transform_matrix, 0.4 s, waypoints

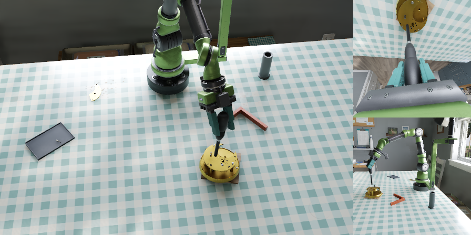R 467 119 1006, 50 17 -85, -37 93 -3, 39. Camera 1229 -98 1974, -64 7 -76, 11 99 0
matrix: -0.781 -0.369 0.504 0.467 -0.327 0.929 0.174 0.119 -0.533 -0.029 -0.846 1.006; gripper: 0.039

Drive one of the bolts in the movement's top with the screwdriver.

matrix: -0.790 -0.282 0.545 0.482 -0.231 0.959 0.162 0.097 -0.569 0.002 -0.823 1.002; gripper: 0.029
